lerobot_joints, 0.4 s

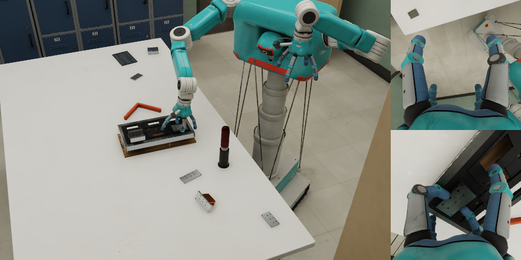R joints 71 28 -75 64 -112 75 -4, 576 -161 64, 16 -9 -98, -55 -83 -2, 31, tips 0 -23 111, 75 0 122, 0 21 111, -76 0 122. L joints 95 65 -54 90 -73 115 -38, 453 285 455, 0 -1 -100, 1 -100 1, 126, tips 0 73 123, 73 0 123, 0 -73 123, -73 0 123. Torso joints 463. Base. Camera 1748 827 1233, -63 -48 -61, -61 79 1
{"right_j1.pos": 70.6, "right_j2.pos": 28.1, "right_j3.pos": -75.4, "right_j4.pos": 64.2, "right_j5.pos": -112.4, "right_j6.pos": 75.1, "right_j7.pos": -3.9, "right_grip.pos": 24, "right_thumb_x.pos": 0.0, "right_thumb_y.pos": -23.3, "right_thumb_z.pos": 111.0, "right_index_x.pos": 75.0, "right_index_y.pos": 0.0, "right_index_z.pos": 121.8, "right_middle_x.pos": 0.0, "right_middle_y.pos": 20.7, "right_middle_z.pos": 110.8, "right_ring_x.pos": -75.5, "right_ring_y.pos": 0.0, "right_ring_z.pos": 121.7, "left_j1.pos": 95.2, "left_j2.pos": 64.9, "left_j3.pos": -54.5, "left_j4.pos": 90.0, "left_j5.pos": -72.9, "left_j6.pos": 115.4, "left_j7.pos": -37.8, "left_grip.pos": 100, "left_thumb_x.pos": 0.0, "left_thumb_y.pos": 72.7, "left_thumb_z.pos": 123.1, "left_index_x.pos": 72.8, "left_index_y.pos": 0.0, "left_index_z.pos": 123.1, "left_middle_x.pos": 0.0, "left_middle_y.pos": -72.8, "left_middle_z.pos": 123.1, "left_ring_x.pos": -72.8, "left_ring_y.pos": 0.0, "left_ring_z.pos": 123.1, "t1.pos": 463.1, "forward.pos": 0.0, "left.pos": 0.0, "turn_left.pos": 0.0}

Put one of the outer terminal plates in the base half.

{"right_j1.pos": 70.5, "right_j2.pos": 28.0, "right_j3.pos": -75.5, "right_j4.pos": 64.0, "right_j5.pos": -112.6, "right_j6.pos": 74.9, "right_j7.pos": -4.0, "right_grip.pos": 12, "right_thumb_x.pos": 0.0, "right_thumb_y.pos": -10.1, "right_thumb_z.pos": 102.7, "right_index_x.pos": 75.7, "right_index_y.pos": 0.0, "right_index_z.pos": 121.4, "right_middle_x.pos": 0.0, "right_middle_y.pos": 0.7, "right_middle_z.pos": 96.7, "right_ring_x.pos": -75.6, "right_ring_y.pos": 0.0, "right_ring_z.pos": 121.6, "left_j1.pos": 95.2, "left_j2.pos": 64.9, "left_j3.pos": -54.5, "left_j4.pos": 90.0, "left_j5.pos": -73.0, "left_j6.pos": 115.4, "left_j7.pos": -37.8, "left_grip.pos": 100, "left_thumb_x.pos": 0.0, "left_thumb_y.pos": 72.7, "left_thumb_z.pos": 123.1, "left_index_x.pos": 72.8, "left_index_y.pos": 0.0, "left_index_z.pos": 123.1, "left_middle_x.pos": 0.0, "left_middle_y.pos": -72.8, "left_middle_z.pos": 123.1, "left_ring_x.pos": -72.8, "left_ring_y.pos": 0.0, "left_ring_z.pos": 123.1, "t1.pos": 463.1, "forward.pos": 0.0, "left.pos": 0.0, "turn_left.pos": 0.0}
